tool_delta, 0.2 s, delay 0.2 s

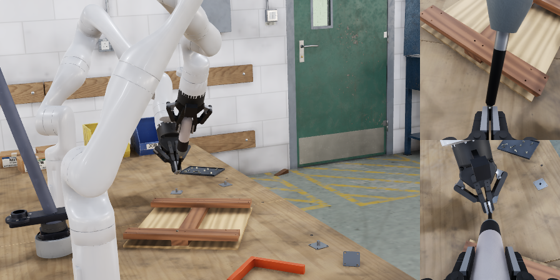R -86 319 1710, -19 82 54, 98 16 12, 32. L -134 473 1838, 18 77 -62, -91 -11 -41, 2. Camera 584, -1 21 98, 100 5 0

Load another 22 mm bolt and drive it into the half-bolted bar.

R500500500500501465490 L502498500503500514498
